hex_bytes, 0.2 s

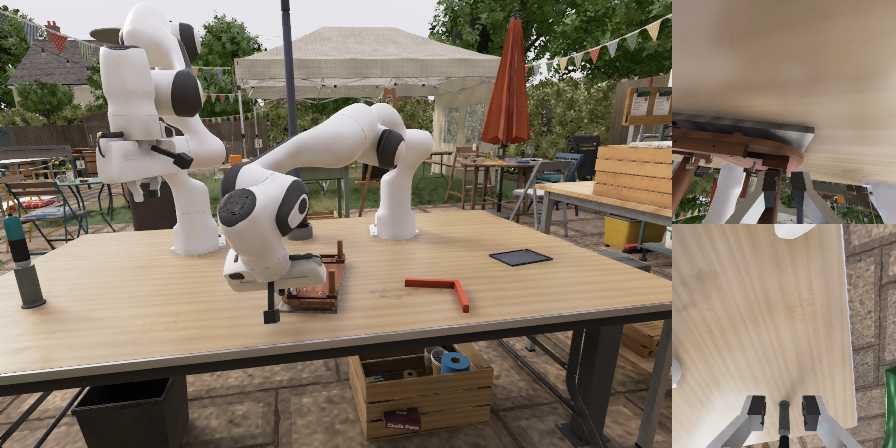R -401 110 731, 0 100 0, -14 0 -99, 30. L -122 334 720, 15 80 58, -99 12 10, 11. Camera 380, -1 25 97, 100 3 0

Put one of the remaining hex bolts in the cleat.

8008008008008008009F17EF8027CB800800800DC8
